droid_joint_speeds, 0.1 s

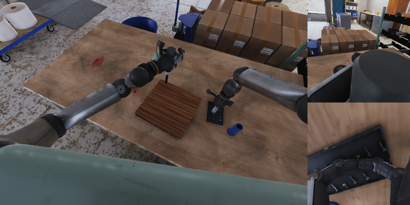R joints 67 35 -97 60 -62 -7 143, 583 -314 4, 1 0 -100, 88 -47 1, 0, tips 0 -9 128, 23 93 137, 0 6 130, -23 94 136. L joints 30 31 -51 110 3 -20 132, 642 -38 371, 76 -65 0, -65 -76 2, 0, tips 0 -2 138, 23 31 54, 0 16 79, -23 34 49. Torso joints 815. Base. Camera 123 9 766, 51 7 -86, 14 -99 0

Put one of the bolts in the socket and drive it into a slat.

[0.00, 0.00, 0.00, 0.00, 0.00, 0.00, 0.00, 1.00, 0.000, 0.000, 0.000, 0.000, 0.000, 0.000, 0.000, 0.000, 0.000, 0.000, -0.017, 0.001, 0.00, 0.00, 0.00, 0.00, 0.00, 0.00, 0.00, 1.00, 0.000, 0.000, 0.000, 0.000, 0.000, 0.000, 0.000, 0.020, -0.020, 0.000, 0.000, 0.000, 0.000, 0.000, 0.000, 0.00]
